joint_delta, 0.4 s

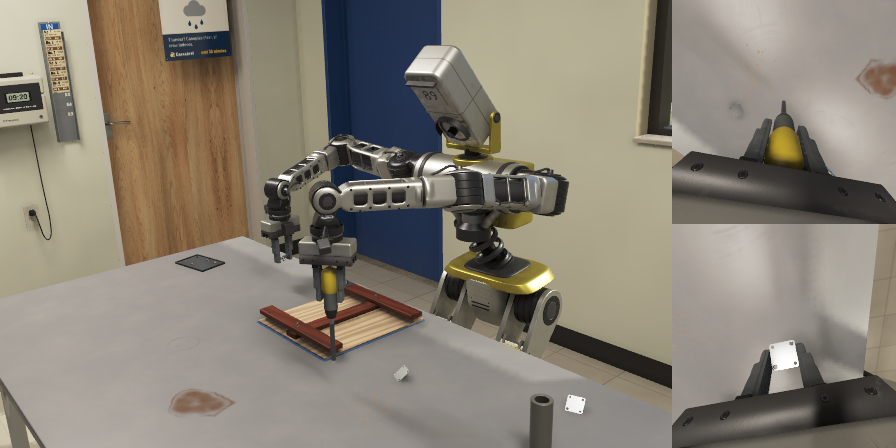R joints 64 102 -77 108 -89 77 98, 295 -501 853, -1 0 -100, -100 1 1, 33. L joints 103 -1 -107 34 -70 91 65, 595 58 977, 2 1 -100, 52 -85 0, 34. Torso joints 353. Base. Camera 1463 1077 1529, -63 -72 -29, -74 67 -5

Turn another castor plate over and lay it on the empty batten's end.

R503458518489491519508467 L502562532569471509538490 T498 B501500494
